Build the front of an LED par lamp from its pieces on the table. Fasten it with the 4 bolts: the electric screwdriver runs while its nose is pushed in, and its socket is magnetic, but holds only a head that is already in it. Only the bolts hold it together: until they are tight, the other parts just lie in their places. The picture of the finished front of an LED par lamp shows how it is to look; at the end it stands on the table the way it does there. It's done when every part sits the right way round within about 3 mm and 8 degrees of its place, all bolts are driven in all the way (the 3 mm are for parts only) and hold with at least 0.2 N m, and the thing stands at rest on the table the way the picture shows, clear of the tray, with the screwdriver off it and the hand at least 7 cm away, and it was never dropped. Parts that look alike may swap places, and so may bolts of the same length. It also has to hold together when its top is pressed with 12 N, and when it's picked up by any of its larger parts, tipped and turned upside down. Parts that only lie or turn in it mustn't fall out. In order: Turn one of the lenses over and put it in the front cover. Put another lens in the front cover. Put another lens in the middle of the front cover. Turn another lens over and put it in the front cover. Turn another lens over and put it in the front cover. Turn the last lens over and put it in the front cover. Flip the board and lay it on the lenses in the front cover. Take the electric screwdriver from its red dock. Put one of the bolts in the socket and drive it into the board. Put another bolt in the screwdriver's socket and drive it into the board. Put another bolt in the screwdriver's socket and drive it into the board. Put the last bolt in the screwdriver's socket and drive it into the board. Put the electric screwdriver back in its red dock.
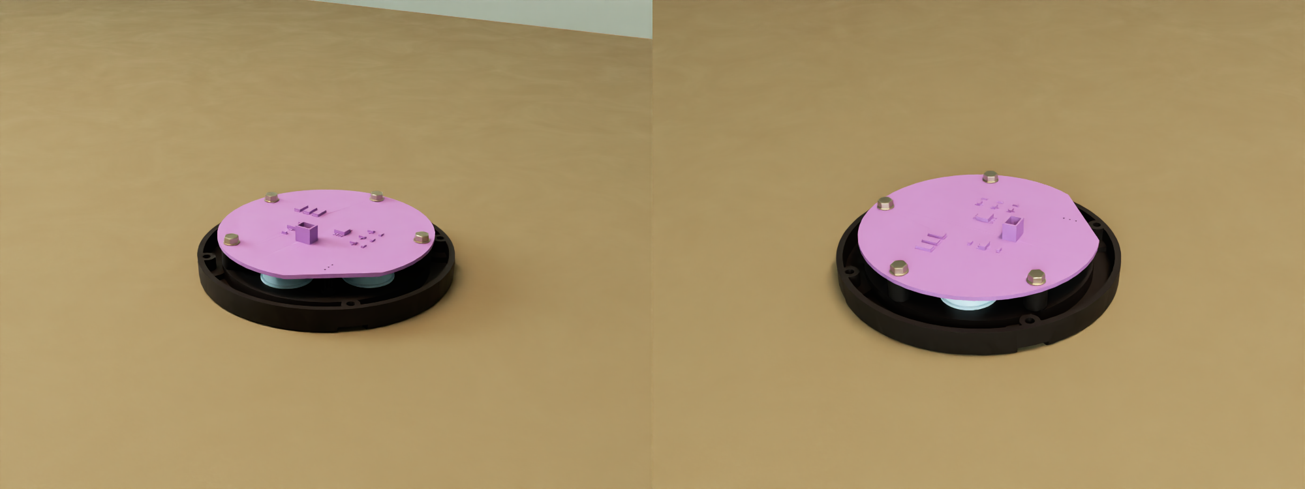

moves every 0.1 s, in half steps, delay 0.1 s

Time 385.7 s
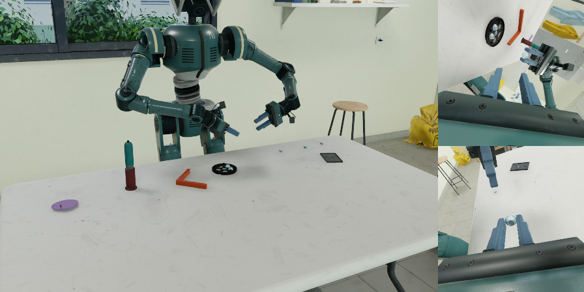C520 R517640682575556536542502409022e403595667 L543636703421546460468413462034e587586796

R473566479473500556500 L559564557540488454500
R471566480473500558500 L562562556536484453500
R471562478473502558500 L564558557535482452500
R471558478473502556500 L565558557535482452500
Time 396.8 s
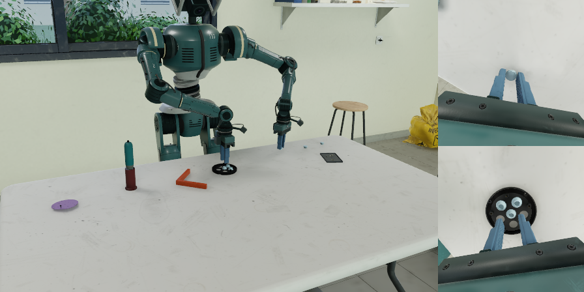C520 R505667673502600501539501408029e435586663 L575671732495600498448496415021e589581798

R515462511520510471500 L446444453481500538500
R518456516526516460500 L436442445478500548500
R521448519530518453500 L433442442477500551500
R521444519533520450500 L431440442474500553500
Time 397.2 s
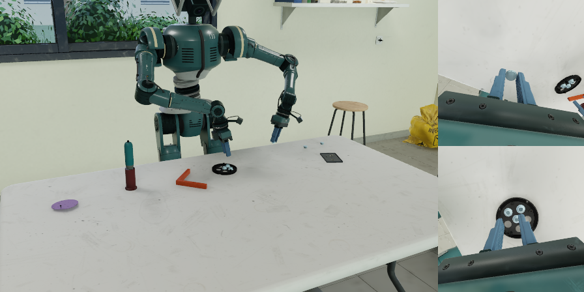C520 R508658676526595515531507405029e424588661 L563659722466593485453469417021e590578799

R522440518536520449500 L429438441474500553500
R522438518537518451500 L429436441474500553500
R522438518537516451500 L431434440476500553500
R522438518541512452500 L433434440476500553500
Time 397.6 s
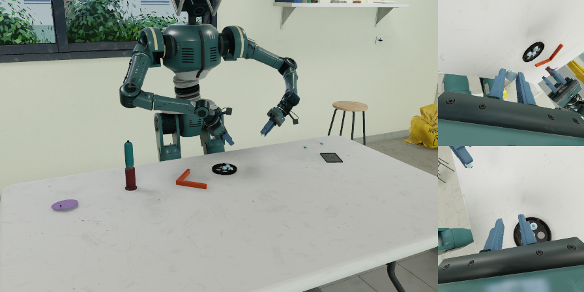C520 R513645680561572532523522405029e407592664 L548645709434569469471439426021e589582797

R518436514543510453500 L434432438474500553500
R518434514543510453500 L438432440474500553500
R517436514545508454500 L439432442477500551500
R515440511541506457500 L447436449478498548500
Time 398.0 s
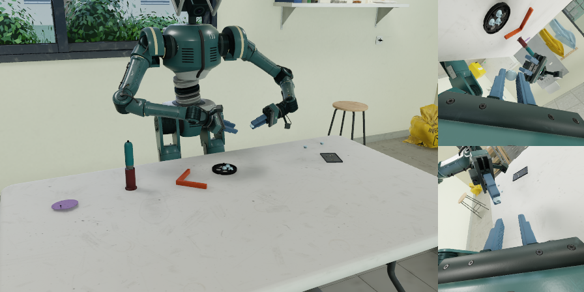C520 R517631683584535542527542413029e399600672 L535631696414531460499421439021e583594791

R513446511536506461500 L455442458480498542500
R510460509526506473500 L469460471486500529500
R506474506518504483500 L478476482490500518500
R505488504509500490500 L490488491
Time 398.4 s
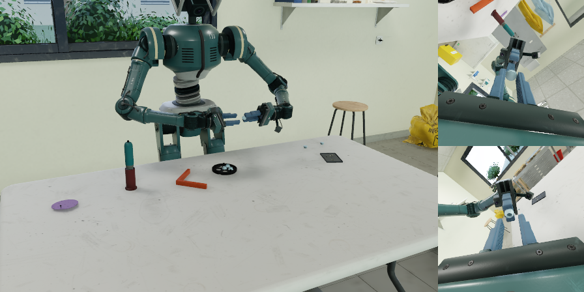C520 R520620685590503543535554423029e399611684 L526620688409502458522416450021e576604785

L497496497499500502500
hold
hold
hold
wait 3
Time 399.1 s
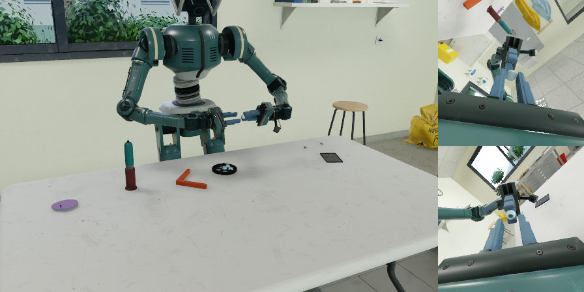C520 R520620685590500543536555425029e400613686 L525619688409500458523416451021e575606784

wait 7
R504500501
R509498505
R515498507
R516498507
R518500508
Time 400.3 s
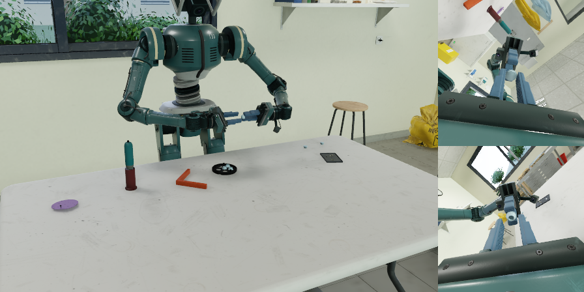C520 R522619686590500543536555425029e401613685 L525619688409500458523416451021e575606784

R516500507
R511498504
R506500502
hold
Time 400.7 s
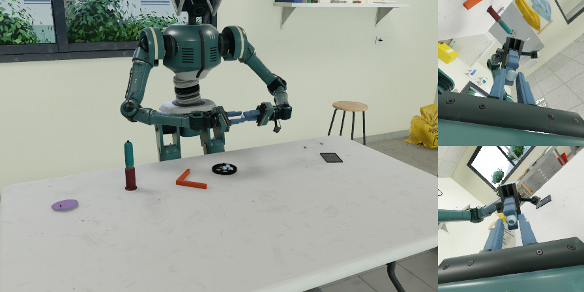C520 R525619688590500543536555425029e404614685 L525619688409500458523416451021e575606784

R502500501
hold
R500500500
Le506494500
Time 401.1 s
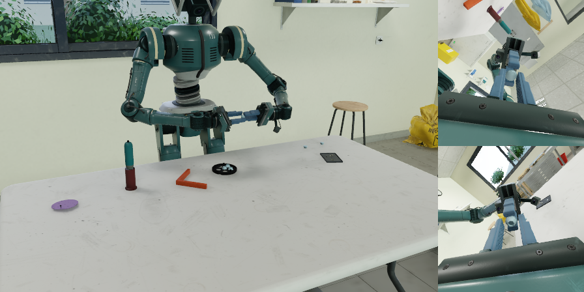C520 R526619688590500543536555425029e404614685 L525619688409500458523416451021e575606784

hold
L502500501
hold
R500500500500500500491
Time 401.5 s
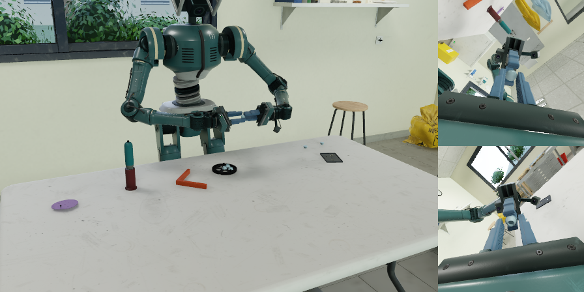C520 R525619688590500543536555425029e404614685 L526619688409500458523416451021e575605784

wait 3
L498500499500500500514
L498500499500500500509
hold
hold
